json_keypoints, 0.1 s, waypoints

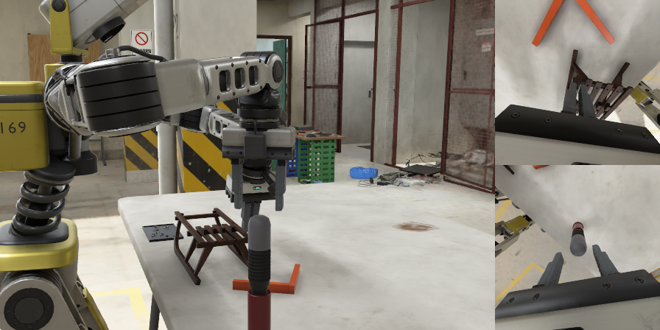R 312 -345 249, 0 0 -100, 87 -50 0, 56. L 403 -33 117, -1 27 -96, -100 0 1, 6. Base. Camera 22 -1134 447, 32 93 -16, 95 -32 0
{"right": {"points": [312.5, -344.9, 368.9, 279.2, -326.0, 249.0, 344.9, -363.9, 248.8]}, "left": {"points": [403.7, -65.8, 232.5, 389.6, -33.0, 117.1, 415.8, -33.0, 116.9]}, "base": [0.0, 0.0, 0.000]}

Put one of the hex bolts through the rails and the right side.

{"right": {"points": [312.3, -344.4, 369.7, 279.1, -325.4, 249.8, 344.8, -363.4, 249.6]}, "left": {"points": [403.7, -65.8, 232.4, 390.4, -33.0, 117.1, 415.0, -33.0, 116.9]}, "base": [-0.4, 0.0, 0.000]}
